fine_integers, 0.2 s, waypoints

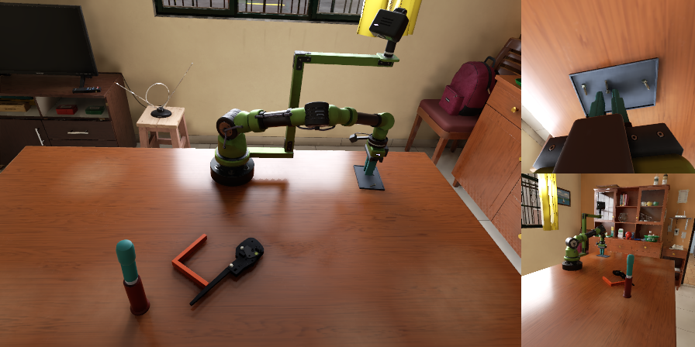R 8 537 26, 0 0 -100, 99 -11 0, 16. Camera 1037 26 797, -79 7 -61, 4 100 5
777,53729,2565,23338,20959,20,1601

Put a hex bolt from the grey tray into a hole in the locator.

762,53587,1865,23485,20775,24,1601
